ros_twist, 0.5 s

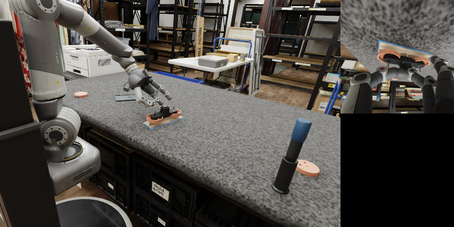R 443 -99 82, 9 -65 -76, 99 14 0, 0, tips 0 -10 158, 30 95 176, 0 8 160, -30 95 176. Base. Camera -236 -680 427, 75 53 -40, 60 -80 7

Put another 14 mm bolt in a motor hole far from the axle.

twist: {linear: {x: -0.012, y: -0.019, z: -0.046}, angular: {x: -0.01, y: 0.00, z: -0.10}}
gripper: {position: 0.000}
thumb: {thumb_x: 0.000, thumb_y: 0.000, thumb_z: 0.000}
index: {index_x: 0.000, index_y: 0.000, index_z: 0.000}
middle: {middle_x: 0.000, middle_y: 0.000, middle_z: 0.000}
ring: {ring_x: 0.000, ring_y: 0.000, ring_z: 0.000}
cmd_vel: {linear: {x: 0.000, y: 0.000}, angular: {z: 0.000}}
